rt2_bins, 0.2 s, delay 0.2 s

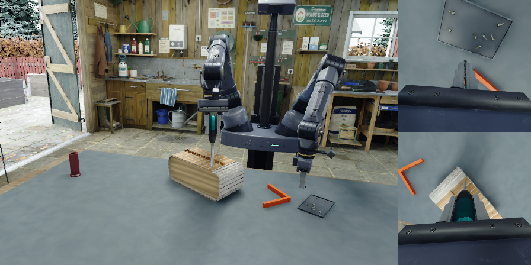R 576 -209 278, 15 6 -99, 36 -93 0, 31. L 525 155 72, 0 1 -100, 97 -25 -1, 2. Base. Camera 1608 -47 567, -94 -20 -28, -21 98 3

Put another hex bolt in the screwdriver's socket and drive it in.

0 128 128 128 128 128 128 255 128 118 131 132 128 183 255 128 128 128
